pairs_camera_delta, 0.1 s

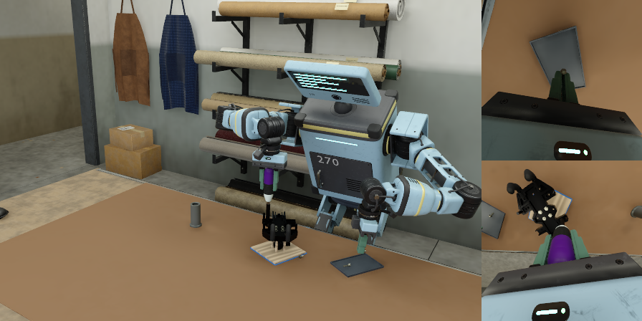R 97 89 1631, -2 96 29, -95 -11 29, 34. L 395 291 1556, -9 93 35, -7 35 -94, 4. Base. Camera 822, 2 -95 -31

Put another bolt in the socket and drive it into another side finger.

R: position x=+0 y=+7 z=+3 grip=-34 | L: position x=-7 y=-5 z=+2 rotation rx=+4.1 ry=-17.0 rz=-2.0 grip=-4 | base forward=+0 left=+0 turn_left=+0.0
